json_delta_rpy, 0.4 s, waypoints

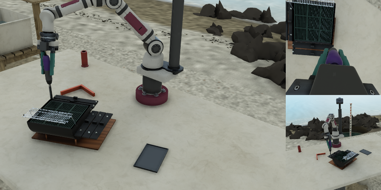R 449 -238 234, 24 10 -97, 43 -90 1, 29. Camera 1178 902 839, -68 -55 -49, -64 77 1

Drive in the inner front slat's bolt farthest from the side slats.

{"arm": {"position": {"x": 0.2, "y": -0.1, "z": -5.6}, "rotation": {"roll": 0.1, "pitch": 0.3, "yaw": 0.0}, "grip": 0.00}}
